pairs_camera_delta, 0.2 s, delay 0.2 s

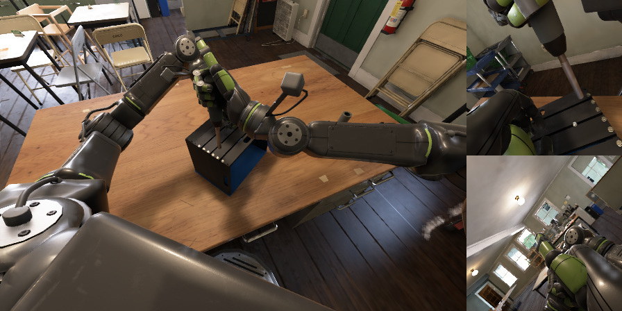R -101 -133 324, -99 -2 -11, -3 -89 45, 0, tips 64 95 80, 22 34 63, 5 32 58, -12 29 54, -28 42 70. L -27 -86 537, 7 76 65, -86 -29 43, 3, tips 18 -34 107, 19 -60 108, 7 -43 74, -10 -40 66, -21 -39 60. Base. Camera 608, 0 -59 -81

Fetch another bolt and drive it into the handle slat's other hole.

R: position x=+1 y=-26 z=+34 rotation rx=+0.4 ry=+2.5 rz=+3.0 thumb thumb_x=+0 thumb_y=+0 thumb_z=+0 index index_x=+0 index_y=+2 index_z=-1 middle middle_x=+0 middle_y=+4 middle_z=-2 ring ring_x=+0 ring_y=+3 ring_z=-4 little little_x=+0 little_y=+0 little_z=-2 | L: position x=+7 y=-26 z=+11 rotation rx=-8.3 ry=-0.6 rz=-4.8 thumb thumb_x=+0 thumb_y=+0 thumb_z=+0 index index_x=+0 index_y=+0 index_z=+0 middle middle_x=+0 middle_y=+0 middle_z=-1 little little_x=+0 little_y=+0 little_z=-1 | base forward=+0 left=+0 turn_left=+0.0
